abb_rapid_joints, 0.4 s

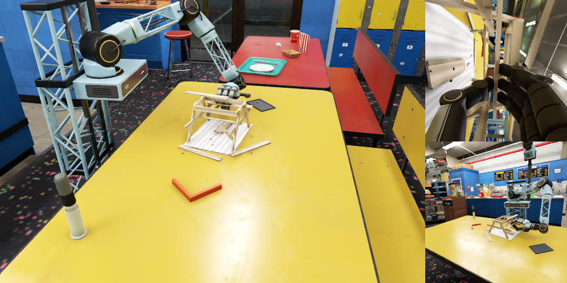R joints -56 74 -28 91 -30 90 148, 574 127 114, -14 -99 0, 0 0 100, 2, tips 0 -14 176, 30 11 178, 0 11 178, -30 11 178. Torso joints 511. Base. Camera 729 -1325 729, -13 86 -49, 99 14 -1
MoveAbsJ [-56.3,73.7,-28.2,90.7,-30.0,90.3,148.0], vmax, fine, tool0;
g_MoveTo 2.1;
Set_thumb [0.0,-14.5,176.0];
Set_index [30.3,10.7,178.3];
Set_middle [0.0,10.9,178.3];
Set_ring [-30.3,11.1,178.1];
Set_torso [510.9];
Set_base [0.0,0.0,0.0];

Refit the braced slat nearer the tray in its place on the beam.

MoveAbsJ [-56.6,71.9,-27.5,88.0,-30.6,91.7,143.9], vmax, fine, tool0;
g_MoveTo 0.0;
Set_thumb [0.0,-10.3,174.5];
Set_index [30.3,8.4,177.3];
Set_middle [0.0,8.4,177.3];
Set_ring [-30.3,8.6,177.2];
